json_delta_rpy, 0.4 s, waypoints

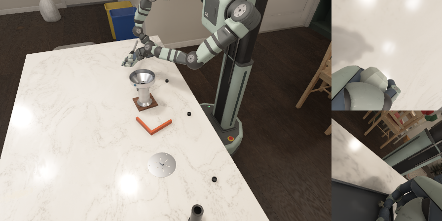R 350 -333 759, -1 6 -100, -88 47 4, 0, tips 15 34 89, 16 46 90, 6 38 53, -8 36 47. L 611 -149 871, 94 -33 6, 0 19 98, 0, tips 31 -52 87, 17 -30 65, 5 -27 61, -7 -24 58. Base. Camera 732 1052 1613, -23 -68 -70, -95 32 -1

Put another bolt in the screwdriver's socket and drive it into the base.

{"right": {"position": {"x": -0.4, "y": 0.8, "z": 8.8}, "rotation": {"roll": 0.2, "pitch": 0.0, "yaw": -0.1}, "thumb": {"thumb_x": 2.0, "thumb_y": 9.0, "thumb_z": -5.0}, "index": {"index_x": 2.0, "index_y": -9.0, "index_z": -5.0}, "middle": {"middle_x": 0.0, "middle_y": -0.5, "middle_z": 0.5}, "ring": {"ring_x": 0.0, "ring_y": -0.7, "ring_z": 0.6}}, "left": {"position": {"x": 0.5, "y": 0.2, "z": 0.7}, "rotation": {"roll": -0.1, "pitch": 0.4, "yaw": 0.0}, "thumb": {"thumb_x": -2.6, "thumb_y": -11.4, "thumb_z": -7.0}, "index": {"index_x": 0.7, "index_y": -6.0, "index_z": -22.4}, "middle": {"middle_x": 0.1, "middle_y": -9.7, "middle_z": -15.4}, "ring": {"ring_x": -0.8, "ring_y": -10.1, "ring_z": -16.8}}, "base": {"forward": -0.1, "left": 0.0, "turn_left": 0.0}}
